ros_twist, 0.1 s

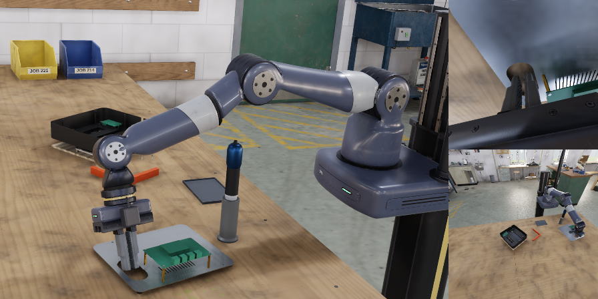R 710 139 17, -9 37 -92, -97 -22 0, 8. Base. Camera 1012 1217 664, -39 -86 -33, -92 39 8

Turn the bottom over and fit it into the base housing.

twist: {linear: {x: -0.001, y: -0.001, z: -0.007}, angular: {x: 0.00, y: 0.00, z: 0.00}}
gripper: {position: 0.009}
cmd_vel: {linear: {x: 0.000, y: 0.000}, angular: {z: 0.00}}
